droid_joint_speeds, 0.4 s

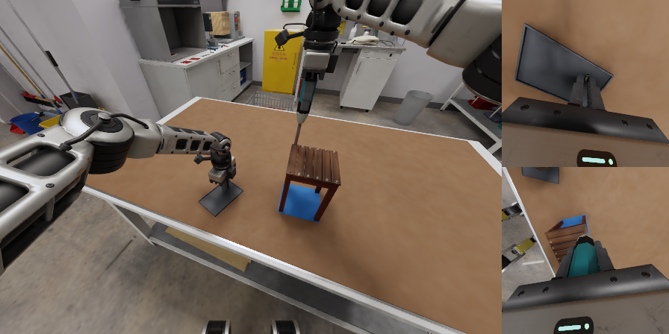R joints 108 19 -95 56 -77 100 -37, 563 -146 344, 1 0 -100, 96 -27 1, 34. L joints 85 8 -127 54 -69 57 109, 542 99 15, 0 0 -100, 92 -39 0, 9. Torso joints 414. Base. Head 0 44. Camera 121 0 531, 72 0 -70, 0 -100 0

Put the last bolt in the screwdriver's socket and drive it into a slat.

[-0.01, 0.00, 0.00, 0.00, 0.00, -0.01, 0.00, 0.99, 0.00, 0.00, 0.00, 0.00, 0.00, 0.00, 0.00, 1.00, 0.000, 0.000, 0.000, 0.000, 0.00, 0.00]
